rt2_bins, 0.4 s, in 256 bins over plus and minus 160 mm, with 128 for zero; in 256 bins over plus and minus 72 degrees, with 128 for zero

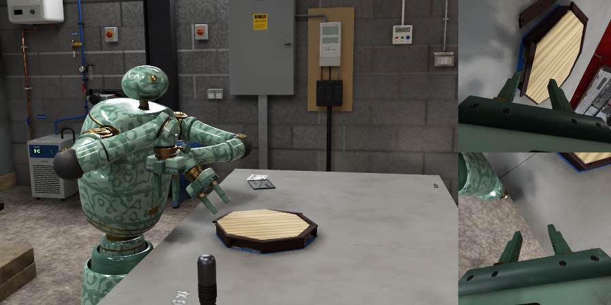R 440 -300 932, 0 0 -100, 100 0 0, 50. L 486 -61 842, 69 1 -72, 72 1 69, 54. Base. Camera 1374 -1616 1373, -47 86 -19, 88 47 -2

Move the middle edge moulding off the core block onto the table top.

0 128 128 128 128 128 128 139 133 128 123 128 128 128 131 128 128 128
